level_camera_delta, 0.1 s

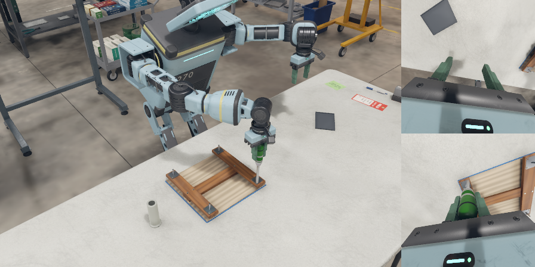R 183 935 1089, 0 100 0, -86 0 -51, 31. L 420 840 1511, 0 100 0, -79 0 -61, 70. Base. Camera 1122, -3 60 80, 100 4 0

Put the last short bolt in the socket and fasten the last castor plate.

R500499500500500500469 L500500500 B500500500
